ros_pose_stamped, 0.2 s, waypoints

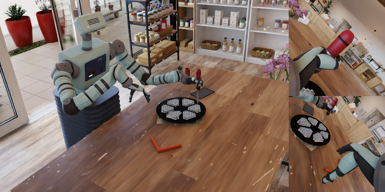R 542 -100 217, 1 0 -100, 82 57 1, 81, tips 13 -11 103, 18 87 105, 3 89 105. L 728 250 198, 71 -71 1, -71 -70 9, 0, tips 30 -53 86, 17 -31 58, 4 -30 57. Base. Camera 1442 -1170 1007, -55 68 -48, 80 60 -7
right_pose: {position: {x: 0.5418, y: -0.0996, z: 0.2166}, orientation: {x: 0.462, y: 0.887, z: 0.001, w: 0.003}}
right_gripper: {position: 0.0806}
right_thumb: {thumb_x: 0.0130, thumb_y: -0.0105, thumb_z: 0.1030}
right_index: {index_x: 0.0176, index_y: 0.0874, index_z: 0.1048}
right_middle: {middle_x: 0.0031, middle_y: 0.0891, middle_z: 0.1053}
left_pose: {position: {x: 0.7278, y: 0.2502, z: 0.1979}, orientation: {x: 0.663, y: -0.240, z: 0.642, w: 0.301}}
left_gripper: {position: 0.0000}
left_thumb: {thumb_x: 0.0297, thumb_y: -0.0534, thumb_z: 0.0861}
left_index: {index_x: 0.0166, index_y: -0.0306, index_z: 0.0579}
left_middle: {middle_x: 0.0044, middle_y: -0.0304, middle_z: 0.0569}
base: {forward: 0.0000, left: 0.0000, turn_left: 0.000}

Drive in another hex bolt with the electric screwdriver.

right_pose: {position: {x: 0.5413, y: -0.1003, z: 0.2164}, orientation: {x: 0.462, y: 0.887, z: 0.001, w: 0.003}}
right_thumb: {thumb_x: 0.0132, thumb_y: -0.0106, thumb_z: 0.1030}
right_index: {index_x: 0.0176, index_y: 0.0888, index_z: 0.1040}
right_middle: {middle_x: 0.0031, middle_y: 0.0893, middle_z: 0.1052}
left_pose: {position: {x: 0.7278, y: 0.2482, z: 0.1902}, orientation: {x: 0.664, y: -0.242, z: 0.640, w: 0.301}}
left_thumb: {thumb_x: 0.0286, thumb_y: -0.0555, thumb_z: 0.0850}
left_index: {index_x: 0.0178, index_y: -0.0386, index_z: 0.0479}
left_middle: {middle_x: 0.0046, middle_y: -0.0383, middle_z: 0.0487}
base: {forward: -0.0002, left: 0.0002, turn_left: 0.000}
